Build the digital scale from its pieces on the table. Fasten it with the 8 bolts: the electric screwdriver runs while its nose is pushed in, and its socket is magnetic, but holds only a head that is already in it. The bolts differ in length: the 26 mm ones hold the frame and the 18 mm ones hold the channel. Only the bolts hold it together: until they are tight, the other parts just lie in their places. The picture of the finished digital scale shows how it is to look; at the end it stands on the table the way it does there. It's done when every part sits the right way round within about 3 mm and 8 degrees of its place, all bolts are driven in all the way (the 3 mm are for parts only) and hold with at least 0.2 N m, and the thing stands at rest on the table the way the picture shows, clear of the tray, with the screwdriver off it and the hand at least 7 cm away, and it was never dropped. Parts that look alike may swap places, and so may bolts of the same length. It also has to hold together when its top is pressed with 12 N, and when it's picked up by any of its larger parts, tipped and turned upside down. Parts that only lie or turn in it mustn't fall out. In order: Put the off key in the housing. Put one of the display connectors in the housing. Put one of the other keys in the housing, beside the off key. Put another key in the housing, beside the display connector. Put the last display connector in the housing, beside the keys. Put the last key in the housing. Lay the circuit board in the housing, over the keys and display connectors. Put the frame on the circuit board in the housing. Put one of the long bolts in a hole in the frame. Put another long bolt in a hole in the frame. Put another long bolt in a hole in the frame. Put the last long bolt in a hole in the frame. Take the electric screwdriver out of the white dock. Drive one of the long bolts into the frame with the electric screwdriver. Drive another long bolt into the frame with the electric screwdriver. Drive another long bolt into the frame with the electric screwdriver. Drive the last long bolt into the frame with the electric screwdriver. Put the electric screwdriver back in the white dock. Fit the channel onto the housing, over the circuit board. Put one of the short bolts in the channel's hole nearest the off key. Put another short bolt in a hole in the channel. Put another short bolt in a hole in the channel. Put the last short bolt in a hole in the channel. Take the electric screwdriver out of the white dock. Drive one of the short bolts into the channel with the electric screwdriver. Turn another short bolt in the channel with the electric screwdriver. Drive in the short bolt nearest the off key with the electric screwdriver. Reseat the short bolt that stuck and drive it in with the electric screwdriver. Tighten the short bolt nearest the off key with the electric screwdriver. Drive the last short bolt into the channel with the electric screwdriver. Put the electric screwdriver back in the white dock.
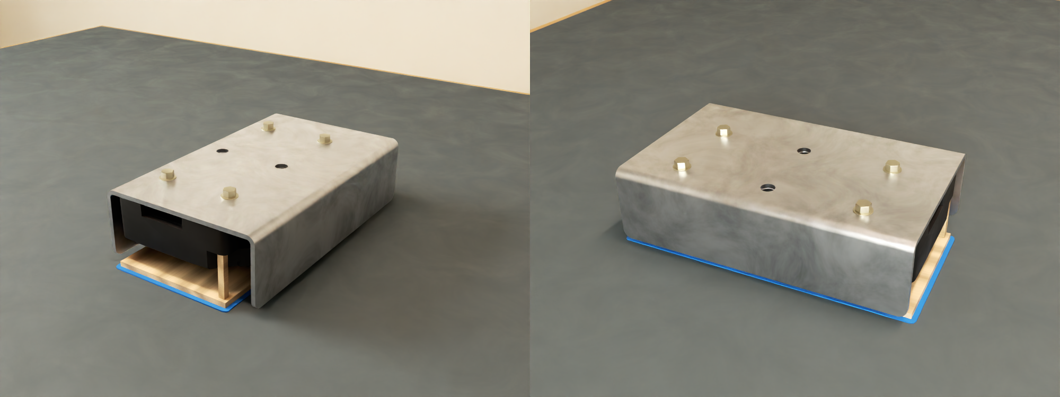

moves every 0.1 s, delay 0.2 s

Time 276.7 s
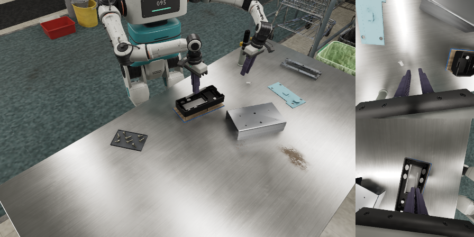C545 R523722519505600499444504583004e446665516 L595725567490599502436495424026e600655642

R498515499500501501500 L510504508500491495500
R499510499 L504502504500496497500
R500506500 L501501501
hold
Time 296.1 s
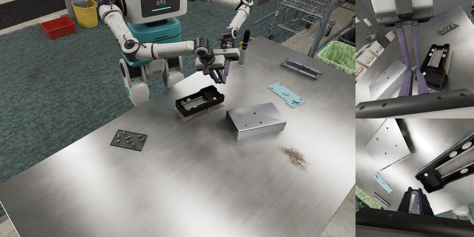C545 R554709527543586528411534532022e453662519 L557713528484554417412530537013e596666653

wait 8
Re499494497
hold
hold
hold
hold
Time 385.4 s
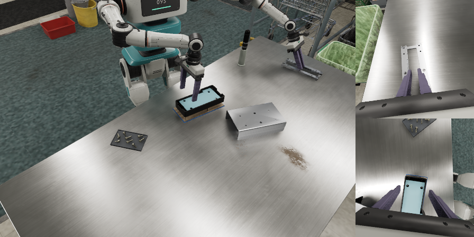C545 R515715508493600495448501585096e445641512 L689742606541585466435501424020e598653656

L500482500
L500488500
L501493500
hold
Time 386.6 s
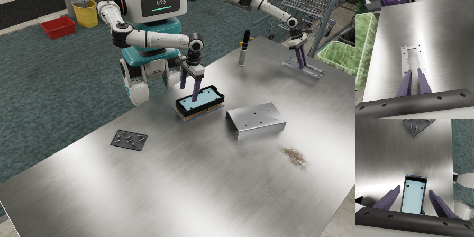C545 R515715508493600495448501585096e445641512 L687734600539585464431500427020e597660658

hold
hold
hold
hold
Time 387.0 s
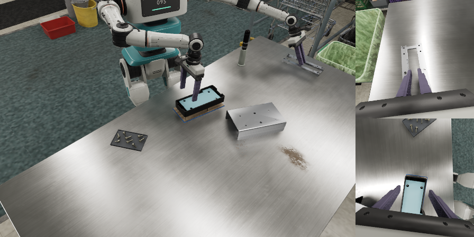C545 R515715508493600495448501585096e445641512 L689734607540585466435501424020e595664661

hold
hold
hold
hold
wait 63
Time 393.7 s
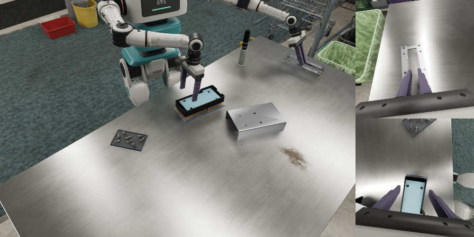C545 R515715508493600495448501585096e445641512 L689734606541585466435501424020e595664661

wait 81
R499500500
R496500497 L496498498500501500500
R493499494501500499500 L490497494501503500500
R487497490501500498500 L481494489502506500500
R480495486501500498500 L472493484503509501500
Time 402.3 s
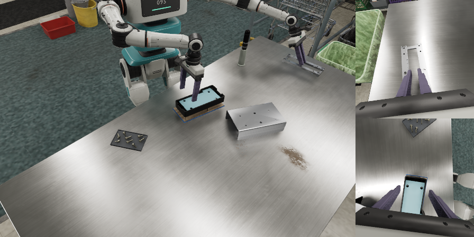C545 R514715507493600495448501585096e443641512 L688734606540585466434501425020e595663662

R474494480502500497500 L464491480504512502500
R469494477502500497500 L457488477505514502500
R469494478502500497500 L453488476504515502500
R474495482502500497500 L451490476504516502500
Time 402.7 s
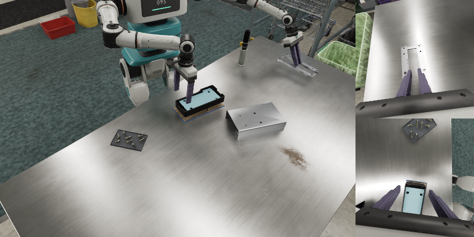C545 R504713500497600497448501585096e430641508 L675731598533588465423504436020e595654668

R481496488 L452491475504516502500
R488497492 L454490474503516502500
R494498495500500500500 L455489474503516502500
L455489474503516502500
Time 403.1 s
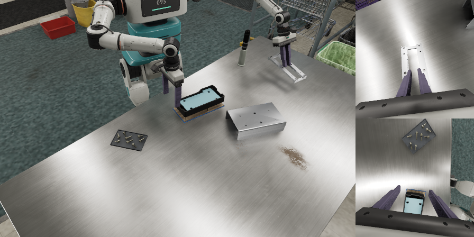C545 R494711493501600499448501585096e420641507 L653727587523591465410505456020e595643668

L456491474502516502500
L457491473501517502500
L456490473501516503500
L455489473501516503500
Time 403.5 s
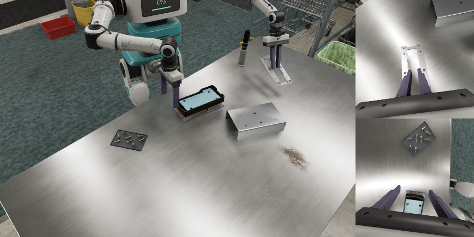C545 R493710492501600499448501585096e420641507 L634723575511593465402504480020e595654666

L455490474500516502500
L455492475499516502500
L454494475499516502500
L454496475499516502500
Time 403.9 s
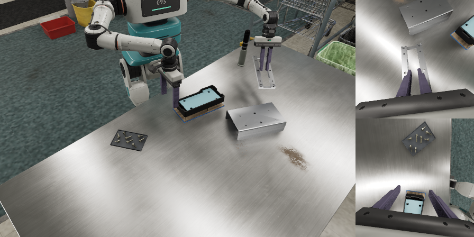C545 R493710492501600499448501585096e420641507 L614718564500594465400501505020e595665658

L454498475499516502500
L454498474498516503500
L454498473497516503500
L452499474497516502500
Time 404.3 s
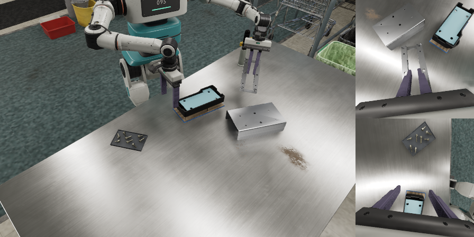C545 R493710492501600499448501585096e420641507 L593717552488593466404499529020e594673646

L452500475497516502500
L452500474497516503500
L453499475497515503500
L454498476496515503500
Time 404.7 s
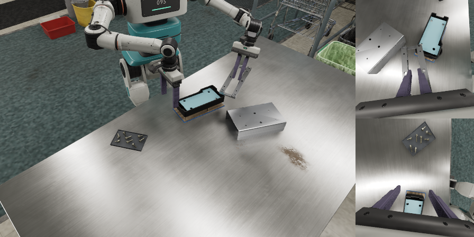C545 R493710492501600499448501585096e420641507 L573718540477591467415497552020e591680631

L454497476495515503500
L454498475494515503500
L456499476494514503500
L458501478495514503500
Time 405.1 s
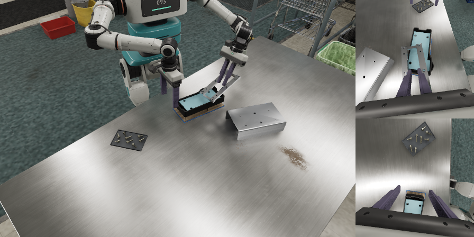C545 R493710492501600499448501585096e420641507 L552717529465588469430497571020e585684617

L465504482496512502500
L473508486496508502500
L484512491497505501500
L493514496
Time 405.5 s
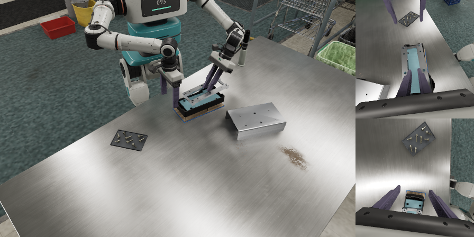C545 R493711492501600499448501585096e420641507 L535719520456585471445500584020e579687608

L497510498
L499506499500500501500
hold
hold
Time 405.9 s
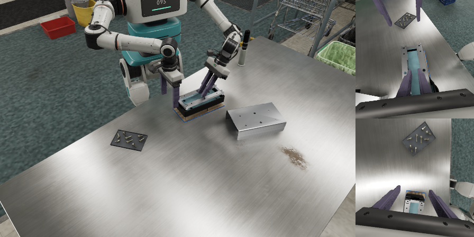C545 R493710492501600499448501585096e420641507 L531724518455585471448501585020e577689607

L500499500
hold
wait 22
L501500500499500501500
L501501500
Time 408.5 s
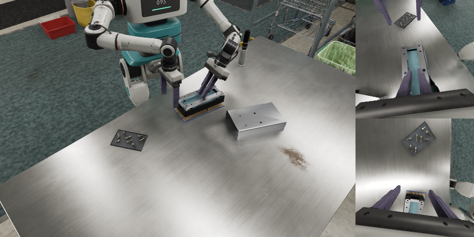C545 R493710492501600499448501585096e420641507 L531725518455584471448501585020e577689607

L500502501
L499502501
L500501500
L500500500
